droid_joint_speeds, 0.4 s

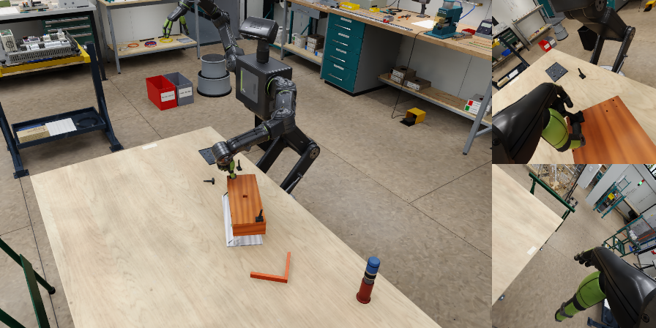R joints 23 124 22 99 123 -90 20, 309 -382 521, 0 0 -100, 100 0 0, 96, tips 15 -12 123, 21 106 124, 4 106 125, -13 107 122, -28 104 102. L joints 94 55 -108 61 131 -101 -103, 431 389 129, -21 9 -97, 38 92 0, 19, tips 17 -23 106, 17 -70 108, 6 -43 74, -9 -40 66, -21 -40 60. Torso joints 365. Base. Camera 1130 1549 1103, -46 -69 -56, -84 54 2

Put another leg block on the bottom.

[-0.03, 0.03, 0.02, -0.05, 0.02, -0.01, -0.02, 0.00, 0.000, 0.000, 0.000, 0.000, 0.000, 0.000, 0.000, 0.000, 0.000, 0.000, 0.000, 0.000, 0.000, 0.000, 0.000, 0.26, -0.10, -0.10, -0.26, 0.14, -0.19, 0.11, 0.75, -0.002, 0.010, 0.000, -0.003, -0.008, 0.000, 0.000, 0.000, 0.000, 0.000, 0.000, 0.000, 0.000, 0.000, 0.000, -0.012, 0.000, 0.000, 0.000]
